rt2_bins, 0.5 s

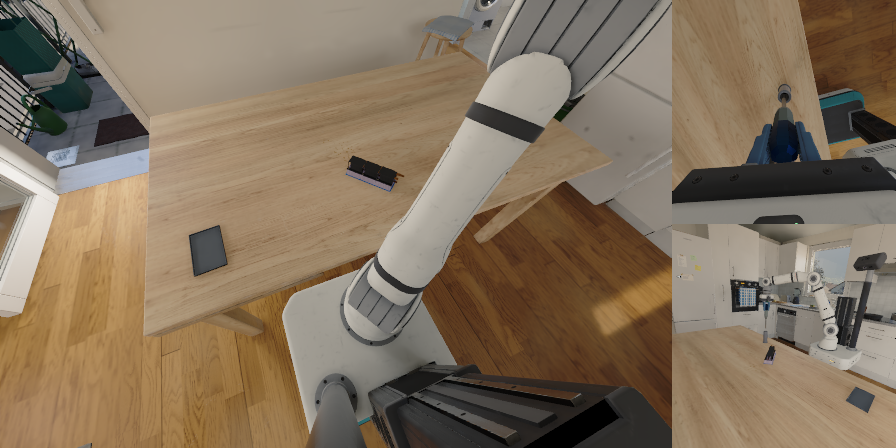R 343 -474 1068, 0 -1 -100, -98 19 0, 29. Base. Camera -13 126 1418, 48 -18 -86, -35 -94 0

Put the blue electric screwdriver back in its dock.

0 128 128 85 128 128 128 254 128 128 128
